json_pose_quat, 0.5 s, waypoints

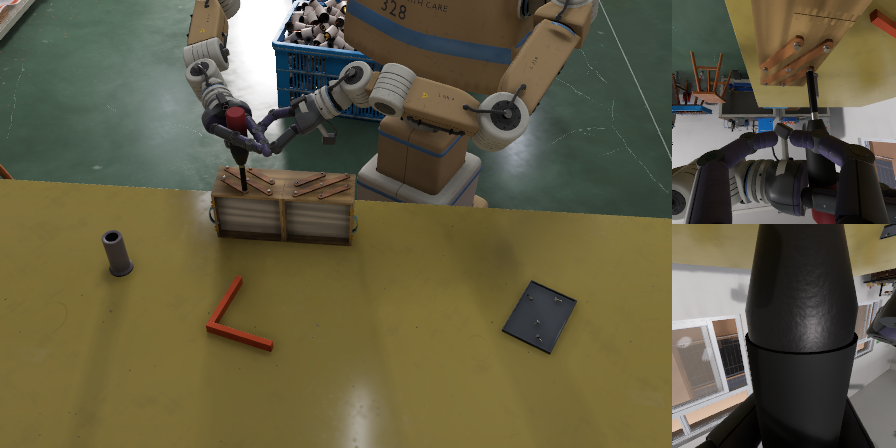R 596 -69 1045, 51 86 -4, -85 51 10, 0, tips 0 24 142, 0 31 157. L 497 -135 981, 55 -67 -50, 77 64 0, 11, tips 0 14 130, 0 -14 130. Base. Camera 1282 576 1781, -60 -39 -70, -56 83 1
{"right": {"position": [0.596, -0.069, 1.045], "rotation": [0.584, -0.327, 0.644, 0.371], "gripper": 0.000, "thumb": [0.000, 0.024, 0.142], "index": [0.000, 0.031, 0.157]}, "left": {"position": [0.497, -0.135, 0.981], "rotation": [0.452, 0.368, 0.784, -0.213], "gripper": 0.011, "thumb": [0.000, 0.014, 0.130], "index": [0.000, -0.014, 0.130]}, "base": [0.000, 0.000, 0.000]}

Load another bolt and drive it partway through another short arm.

{"right": {"position": [0.591, -0.068, 1.051], "rotation": [0.613, -0.348, 0.617, 0.349], "thumb": [0.012, 0.057, 0.108], "index": [-0.011, -0.031, 0.134]}, "left": {"rotation": [0.456, 0.368, 0.782, -0.212]}}
